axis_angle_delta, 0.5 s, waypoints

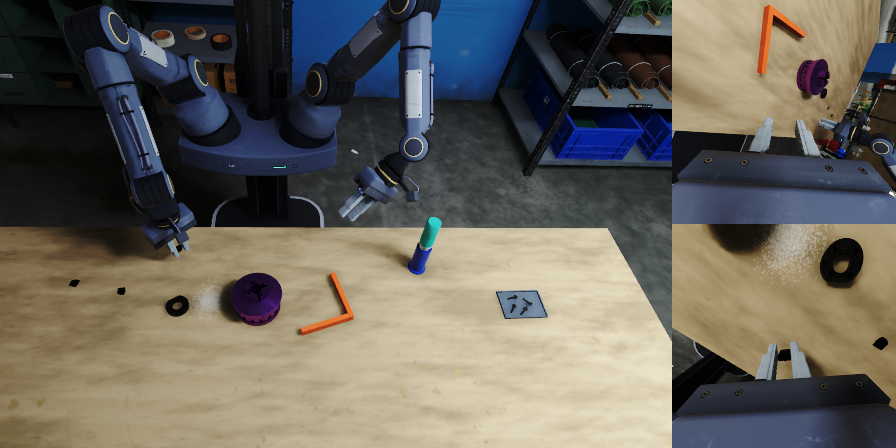R 465 -183 52, -3 6 -100, 65 -75 -7, 18. L 437 234 160, 30 -64 -71, 30 -64 71, 32. Base. Camera 1146 89 987, -63 10 -77, 6 99 8

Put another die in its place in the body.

right position: 2.2 2.5 4.5; rotation: 0.23 0.32 -0.92 41.2; gripper: 1.4
left position: 1.1 -9.2 1.3; rotation: 0.45 -0.75 0.49 0.1; gripper: 2.0
